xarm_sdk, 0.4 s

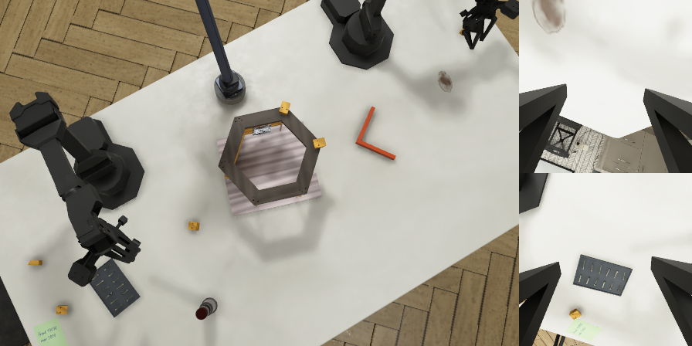R 309 -469 268, 2 -2 -100, 86 50 1, 66. L 281 735 105, 63 -10 -77, -20 94 -29, 56. Camera 515 -192 1414, -16 10 -98, 50 87 0
right.set_servo_cartesian([308.8, -469.4, 268.0, 179.5, 1.6, 120.1])
right.set_gripper_position(850)
left.set_servo_cartesian([281.4, 734.6, 105.1, -159.6, 34.5, -156.0])
left.set_gripper_position(721)

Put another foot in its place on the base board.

right.set_servo_cartesian([308.8, -469.4, 267.9, 179.5, 1.7, 120.2])
left.set_servo_cartesian([207.0, 765.6, 80.1, -173.4, 38.3, -163.0])
left.set_gripper_position(717)
